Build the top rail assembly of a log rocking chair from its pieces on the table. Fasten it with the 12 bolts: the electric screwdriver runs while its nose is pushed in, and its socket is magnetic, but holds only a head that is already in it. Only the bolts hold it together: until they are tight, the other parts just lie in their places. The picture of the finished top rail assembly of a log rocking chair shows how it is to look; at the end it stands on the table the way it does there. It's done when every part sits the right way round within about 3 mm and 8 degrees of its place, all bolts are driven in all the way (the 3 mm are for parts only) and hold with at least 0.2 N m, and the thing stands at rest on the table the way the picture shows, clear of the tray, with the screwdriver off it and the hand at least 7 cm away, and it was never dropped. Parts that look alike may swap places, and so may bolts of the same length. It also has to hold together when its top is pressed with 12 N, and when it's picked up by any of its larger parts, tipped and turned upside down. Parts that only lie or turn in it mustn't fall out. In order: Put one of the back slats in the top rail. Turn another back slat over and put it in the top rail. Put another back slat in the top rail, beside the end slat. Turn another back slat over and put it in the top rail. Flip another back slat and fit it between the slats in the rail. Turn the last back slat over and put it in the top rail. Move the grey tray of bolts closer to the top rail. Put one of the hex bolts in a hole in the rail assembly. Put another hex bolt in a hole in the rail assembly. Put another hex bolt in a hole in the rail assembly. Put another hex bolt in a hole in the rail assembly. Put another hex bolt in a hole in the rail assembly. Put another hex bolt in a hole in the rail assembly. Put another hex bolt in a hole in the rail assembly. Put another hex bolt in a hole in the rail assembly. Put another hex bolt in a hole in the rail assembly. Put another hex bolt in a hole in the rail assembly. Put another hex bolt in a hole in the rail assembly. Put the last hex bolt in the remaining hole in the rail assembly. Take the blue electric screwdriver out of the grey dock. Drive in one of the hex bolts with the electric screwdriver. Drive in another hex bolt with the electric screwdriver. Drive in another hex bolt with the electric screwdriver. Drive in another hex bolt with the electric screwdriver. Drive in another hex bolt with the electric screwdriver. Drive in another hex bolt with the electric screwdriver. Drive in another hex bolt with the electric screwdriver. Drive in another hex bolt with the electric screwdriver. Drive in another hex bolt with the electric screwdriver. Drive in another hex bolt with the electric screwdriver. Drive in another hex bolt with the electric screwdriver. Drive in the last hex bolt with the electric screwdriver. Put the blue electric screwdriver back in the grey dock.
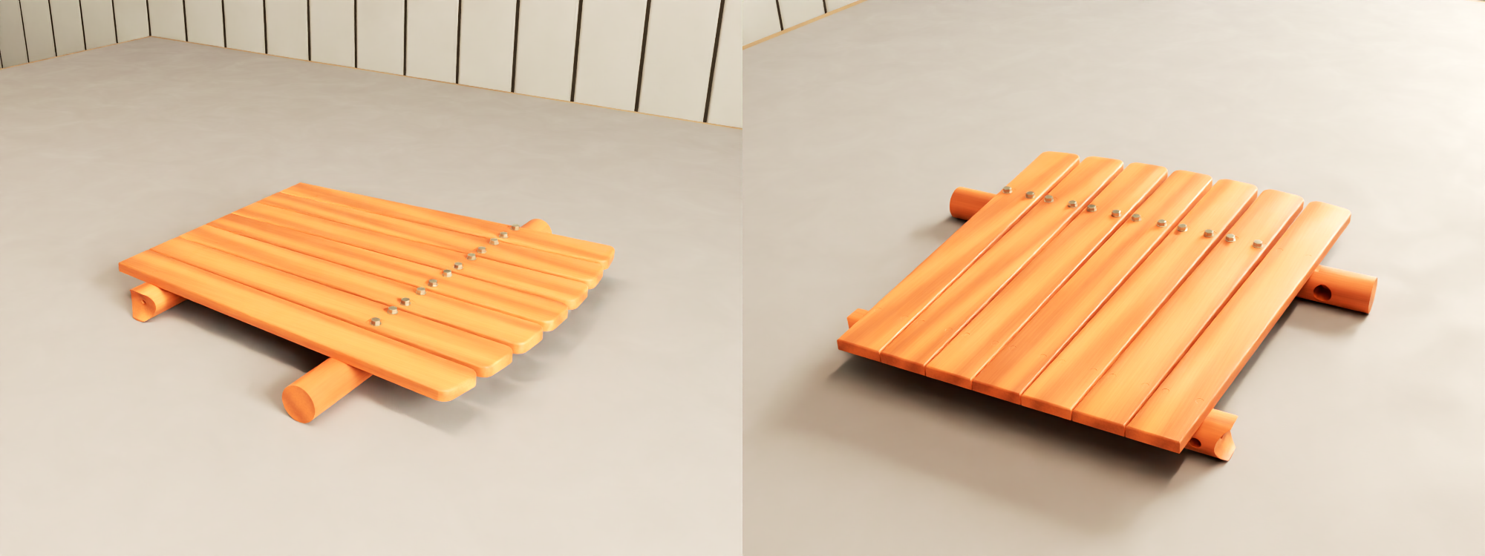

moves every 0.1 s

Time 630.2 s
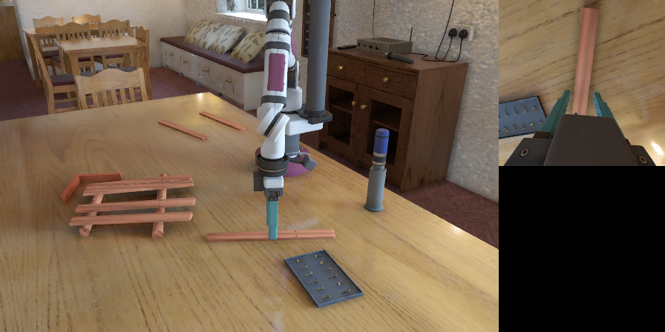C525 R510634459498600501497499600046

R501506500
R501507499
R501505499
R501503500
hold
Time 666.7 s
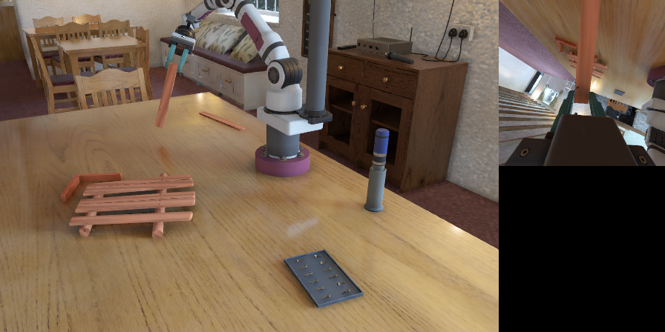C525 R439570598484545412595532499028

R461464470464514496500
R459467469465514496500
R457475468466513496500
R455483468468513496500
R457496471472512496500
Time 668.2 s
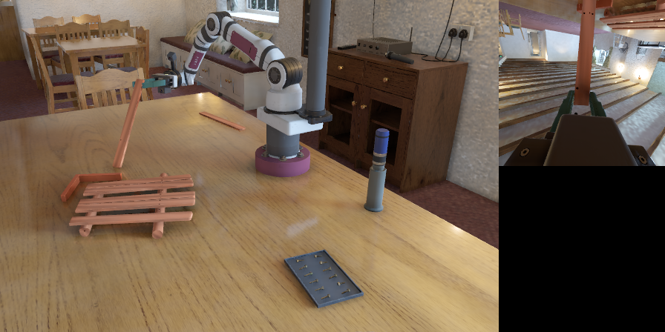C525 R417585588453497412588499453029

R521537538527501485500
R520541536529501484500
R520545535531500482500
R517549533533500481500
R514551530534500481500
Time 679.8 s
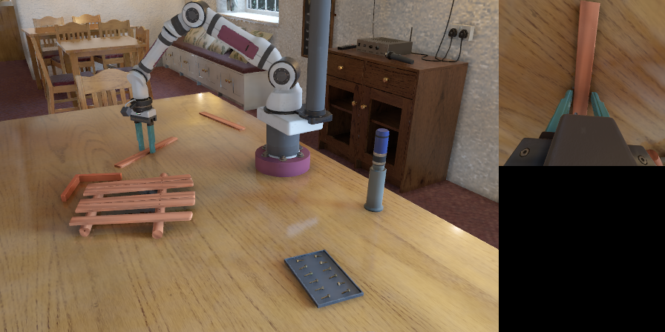C525 R415637586502600501587499450030

R500500500500500500490
R500500500500500500490
R500500500500500500490
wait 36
R500498500
R500489500500499500500
R501480496500496500500
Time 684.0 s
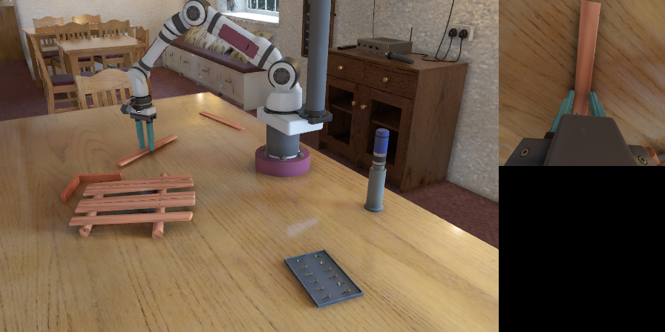C525 R415633586501600501587499451029

R503475484500488500500
R506476471500479500500
R507483458500471499500
R508491450500467499500
R508496449500464499500
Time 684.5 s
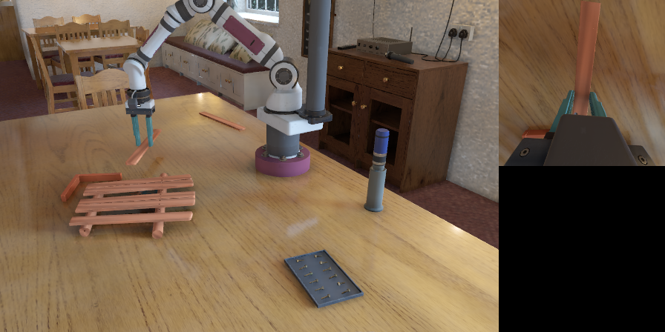C525 R419624568500600503600500496029

R508498450499463499500
R508499453499463499500
R509498456499463500500
R509498456499462500500
R508499456499462500500
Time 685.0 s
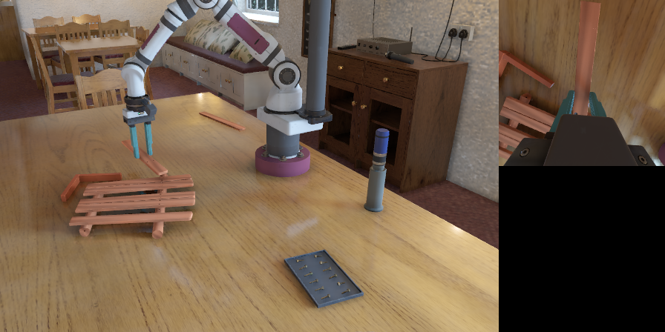C525 R422623545498600503580499561029

R508499455499463499500
R508499453500463499500
R507498451500463500500
R507498450499463500500
R508499450499465500500
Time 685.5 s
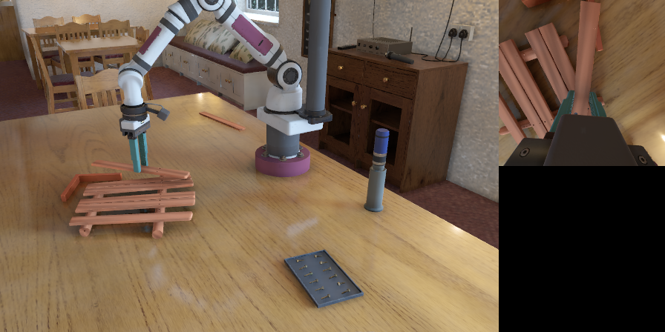C525 R424622520497600503524498597029

R509501453499468500500
R508504459499474499500
R506508467499482499500
R503512480499489500500
R500514492499494500500
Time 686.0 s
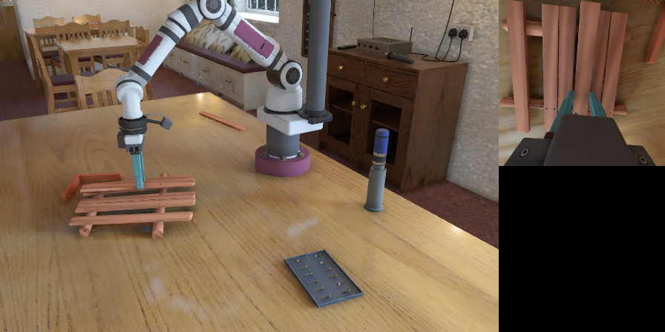C525 R426626504497600501488498599029

R500509497
R500503499
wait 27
R500501500
R499502500499499501500
R499503500
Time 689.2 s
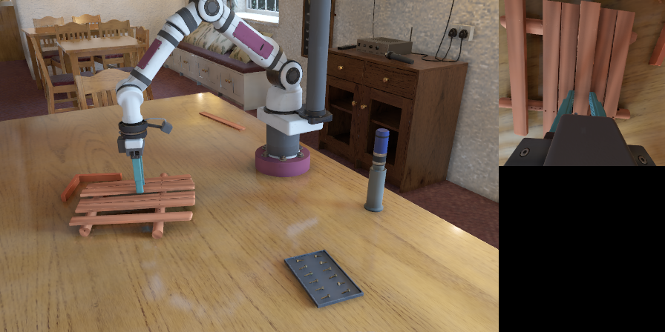C525 R425628503497600500486499599029

R500504500
R500504499
R500503499
hold
hold
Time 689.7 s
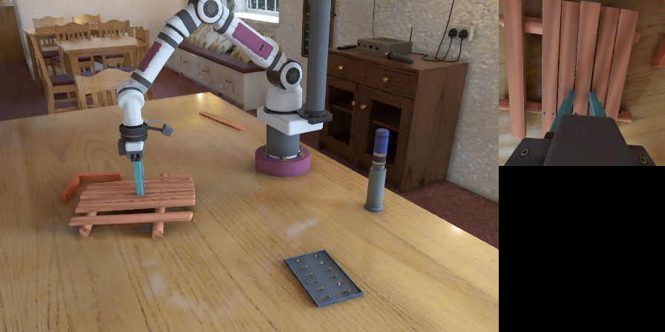C525 R425630503496600500486500599029

hold
hold
hold
hold
hold
hold
hold
hold
hold
hold
hold
hold
hold
hold
hold
hold
hold
hold
hold
hold
R500500500500500500514
R500500500500500500508
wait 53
R500500501500500500540
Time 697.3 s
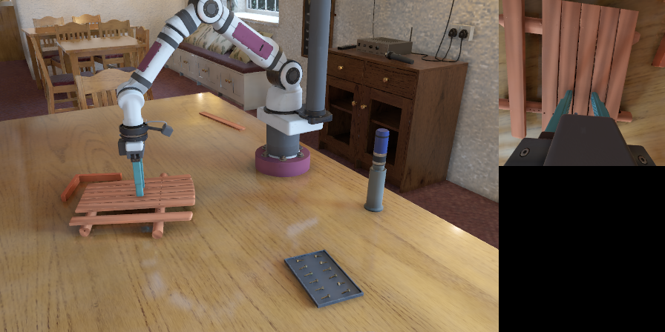C525 R425630503496600500486500599037

R501492503500500499540
R502483506500500499540
R505482519500499500530
R510487535501497500500
R512492546501496499500
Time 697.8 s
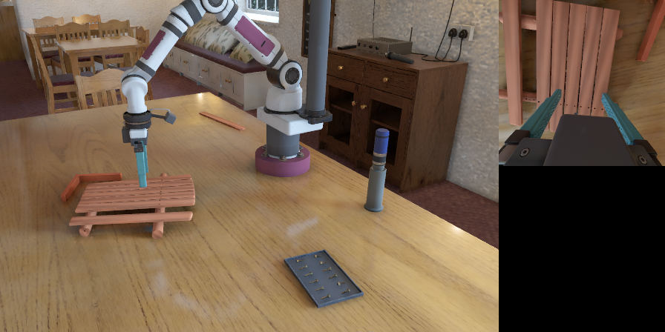C525 R428623511497600500484500599080

R513496551501496499500
R514498553501496499500
R514499553501495499500
R513500552502495498500
R513500552502495498500
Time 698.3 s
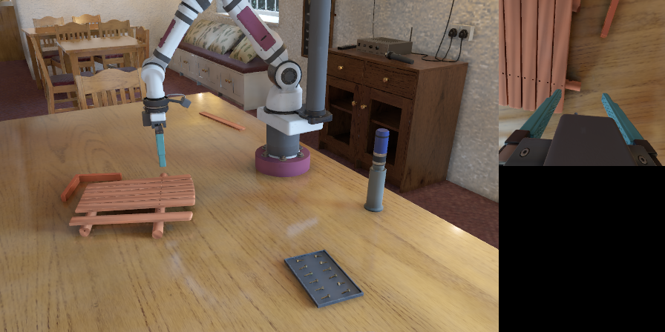C525 R434622539498600499476500597080

R513500552502495499500
R514499553502495499500
R514498553502494498500
R514498552502494498500
R514499552503494499500
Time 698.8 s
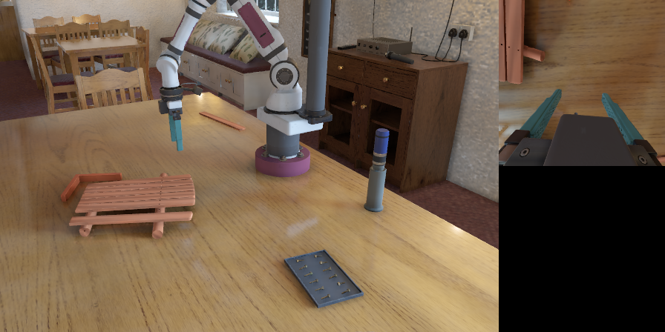C525 R441621566500600500466500594080

R514500553503494499500
R514500554502494498500
R514499555502494498500
R515500555502494499500
R515501554503494499500
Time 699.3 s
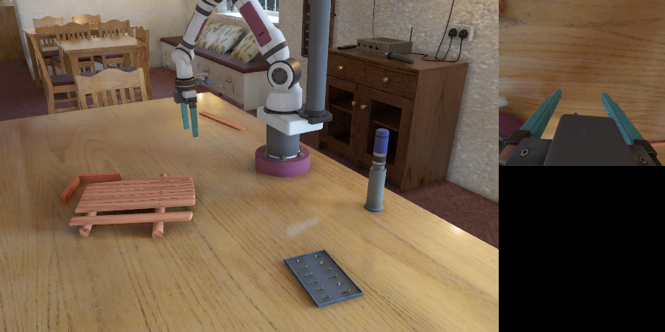C525 R449621594501600501456500590080

R514500554503494499500
R514500554502494498500
R514500554502495498500
R514500554502495499500
R514499554503495499500
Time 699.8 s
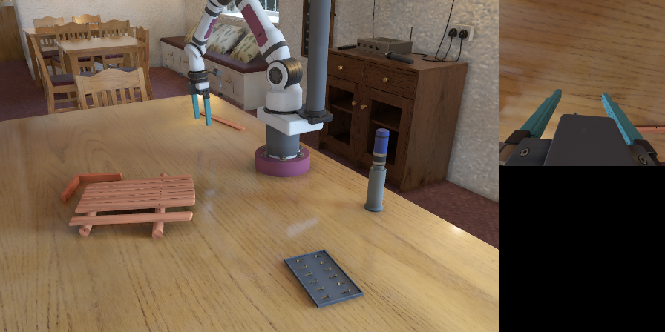C525 R456621622503600502447500585080

R514499554503495498500
R513499554502495499500
R513499554502495499500
R513500554502496499500
R512500553502496499500
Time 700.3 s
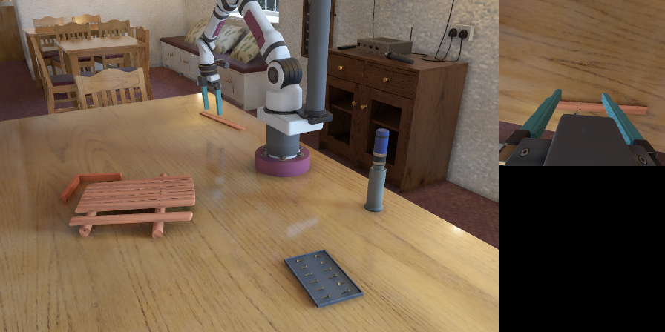C525 R463621650504600504440500580080

R512500547502497499500
R511500539502497499500
R507500525
hold
R500500503
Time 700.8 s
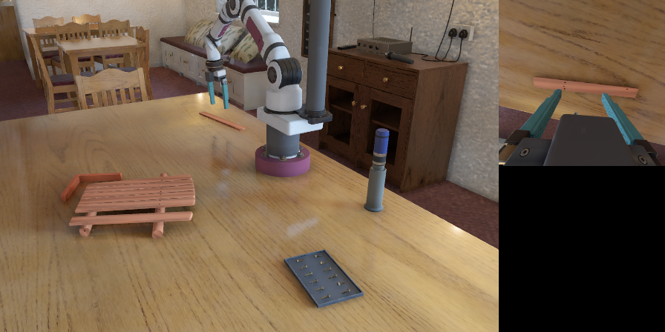C525 R467621666505600505437500578080

hold
hold
hold
hold
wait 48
R502501497497507501466
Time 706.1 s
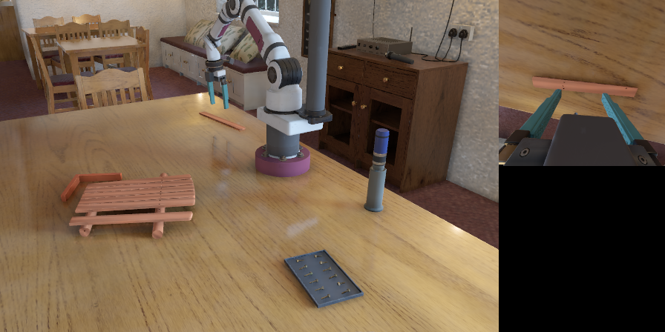C525 R467620666505600505438499578080

R506502491492521501500
R508503488488531501500
R508503487487534501500
R507503488487534501500
R506503489487533501500
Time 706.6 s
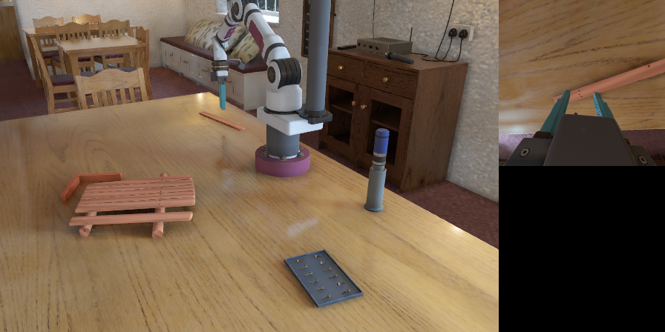C525 R472622662499598482490518598046

R504502489487533502500
R503502490487534502500
R503501491487534501500
R503501492487533501500
R503501493487533502500
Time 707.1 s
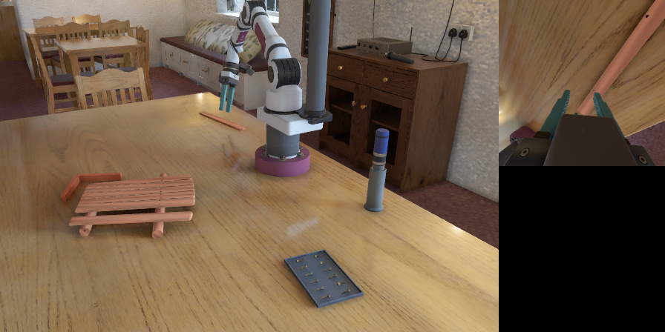C525 R476624657479592466547540579046

R503501493487534502500
R503501493487534502500
R503501494487533502500
R502501495487533501500
R502500496487533501500
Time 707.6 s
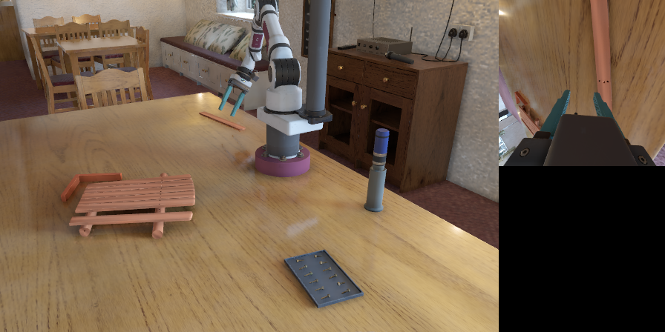C525 R480626653454582466580555525046

R503500497487533502500
R503501497487533502500
R503501497487533501500
R504501497487533501500
R505501497487534502500
